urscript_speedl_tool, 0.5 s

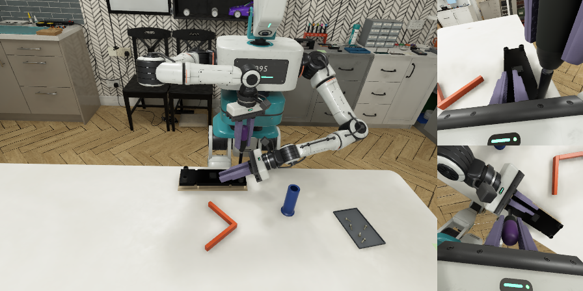R 108 547 781, 0 100 0, -89 0 -45, 31. L 41 666 729, -91 42 -4, -4 1 100, 14. Base. Camera 718, 2 58 81, 100 -4 0

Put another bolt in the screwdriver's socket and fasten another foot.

speedl(in_tool([0.000, 0.000, -0.038, 0.00, 0.00, 0.00]), a=5) # right
rq_move(213) # right
speedl(in_tool([0.000, 0.000, 0.000, 0.00, 0.00, 0.00]), a=5) # left
rq_move(226) # left
set_base([0.000, 0.000, 0.000])
